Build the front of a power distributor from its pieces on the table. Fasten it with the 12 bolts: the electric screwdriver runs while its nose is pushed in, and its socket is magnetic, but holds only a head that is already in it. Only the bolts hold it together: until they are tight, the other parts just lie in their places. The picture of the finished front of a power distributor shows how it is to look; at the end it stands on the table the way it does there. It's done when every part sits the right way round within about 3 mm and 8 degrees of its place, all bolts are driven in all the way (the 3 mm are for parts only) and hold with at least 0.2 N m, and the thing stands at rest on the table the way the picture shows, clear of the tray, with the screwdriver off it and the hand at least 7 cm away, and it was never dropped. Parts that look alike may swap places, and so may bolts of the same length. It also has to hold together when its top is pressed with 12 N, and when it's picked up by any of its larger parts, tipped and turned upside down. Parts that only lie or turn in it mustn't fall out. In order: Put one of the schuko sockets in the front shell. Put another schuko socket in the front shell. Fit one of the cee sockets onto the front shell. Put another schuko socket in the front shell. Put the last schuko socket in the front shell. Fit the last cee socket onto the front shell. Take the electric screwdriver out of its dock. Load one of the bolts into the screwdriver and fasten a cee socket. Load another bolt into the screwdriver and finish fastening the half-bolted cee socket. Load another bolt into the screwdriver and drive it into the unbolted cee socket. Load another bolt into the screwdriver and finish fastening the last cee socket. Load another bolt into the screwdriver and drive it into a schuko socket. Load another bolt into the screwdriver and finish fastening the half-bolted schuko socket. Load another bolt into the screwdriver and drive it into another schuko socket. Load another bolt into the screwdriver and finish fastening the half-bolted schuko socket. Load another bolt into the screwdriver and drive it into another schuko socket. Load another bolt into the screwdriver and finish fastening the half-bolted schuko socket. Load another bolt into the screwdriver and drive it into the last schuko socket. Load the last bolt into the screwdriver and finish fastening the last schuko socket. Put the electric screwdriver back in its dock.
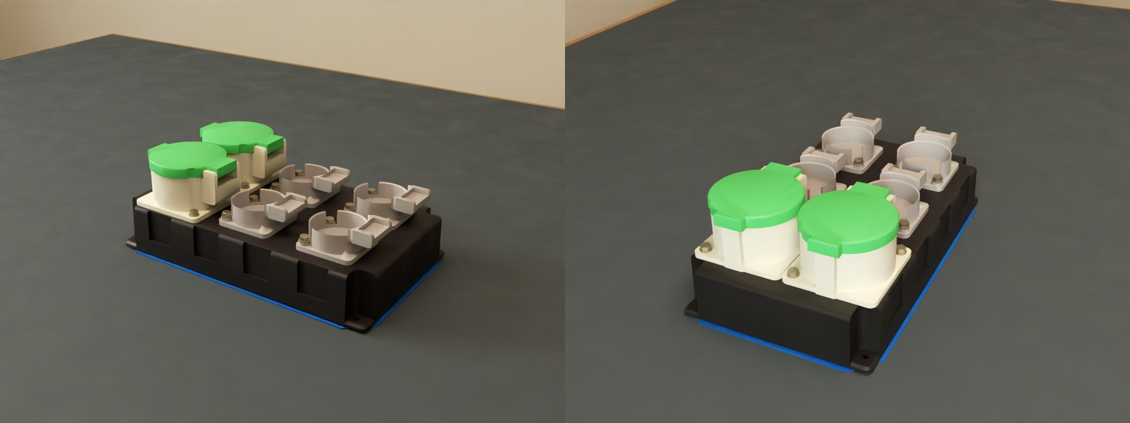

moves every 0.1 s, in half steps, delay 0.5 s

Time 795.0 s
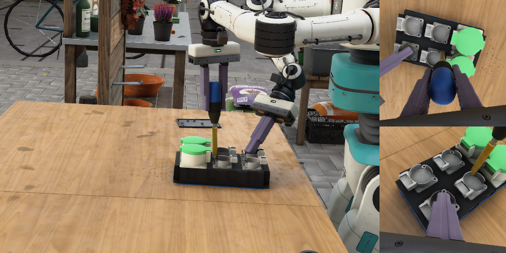C516 R549640663453573450428501569000e559550756 L522610662507600501407507465036e549548592

R500530500
R500532500
hold
hold
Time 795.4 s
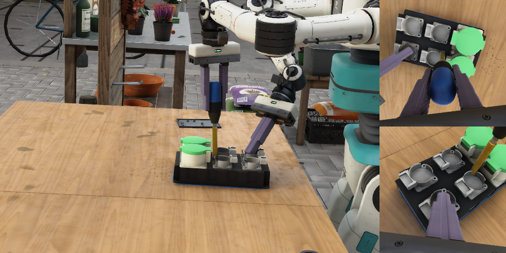C516 R549641663452572450428501569000e559551756 L523610662507600501407507465036e549548593

hold
hold
hold
hold
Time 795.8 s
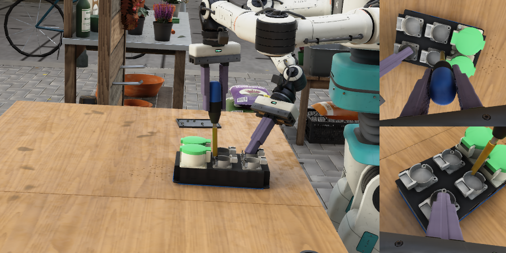C516 R549641663452572449428501569000e559551756 L523610662507600501407506465036e549548593

hold
hold
Re505528502
hold
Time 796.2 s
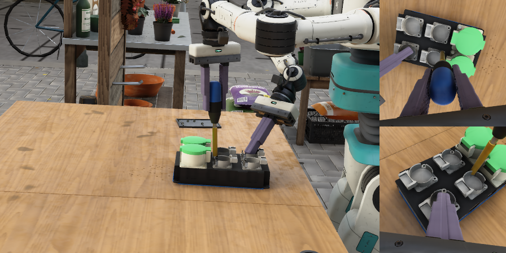C516 R549641663452572449428501569000e559551756 L523610662507600501407506465036e549548592

hold
hold
hold
hold
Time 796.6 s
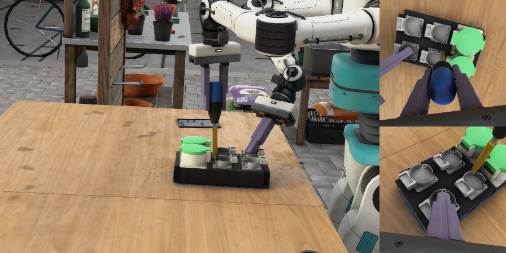C516 R549641663452572449428501569000e559551756 L523610662507600501407506465036e549548592

hold
hold
hold
hold
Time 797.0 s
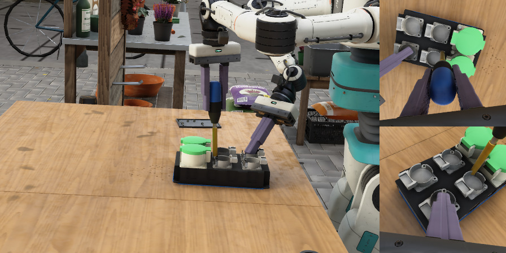C516 R549641663452572449428501569000e560553757 L523610662506600501407506465036e549548593

hold
hold
hold
hold
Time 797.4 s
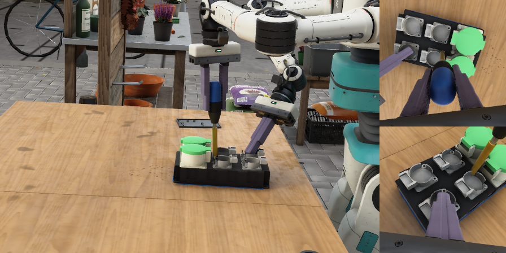C516 R549641663452572449428501569000e560553757 L523610662507600501407506464036e549548593

hold
hold
hold
hold
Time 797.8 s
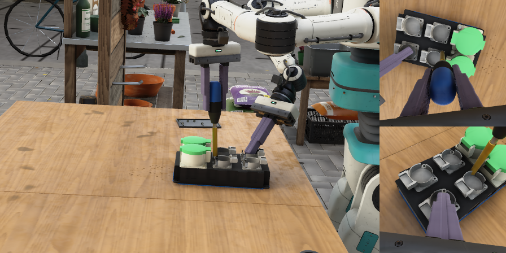C516 R549641663452572449428501569000e560553757 L523610662507600501407506465036e549548593

hold
hold
hold
hold
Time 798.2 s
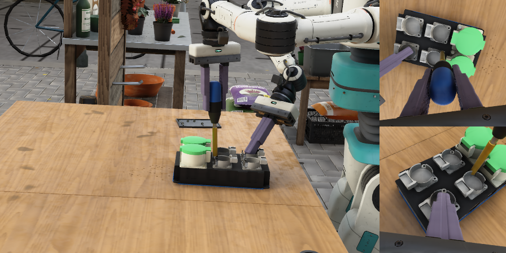C516 R549641663452572449428501569000e560553757 L523610662506600501407506465036e549548592

hold
hold
hold
hold
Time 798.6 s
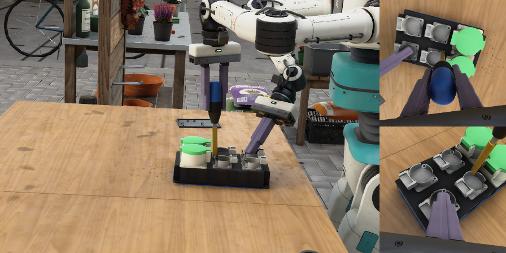C516 R549641663452572449428501569000e560553757 L523610662507600501407506465036e549548592

hold
hold
hold
hold
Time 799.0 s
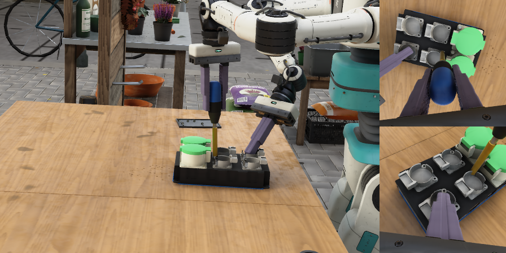C516 R549641663452572449428501569000e560553757 L523610662507600501407506465036e549548592

hold
hold
hold
hold
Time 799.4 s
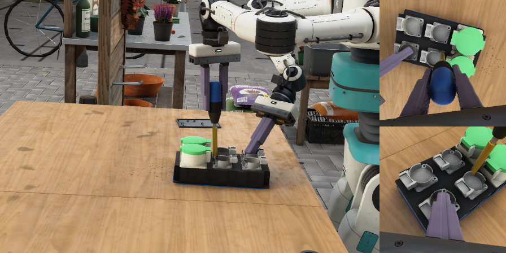C516 R549641663452572449428501569000e560553757 L523610662507600501407506465036e549548593

hold
hold
hold
hold
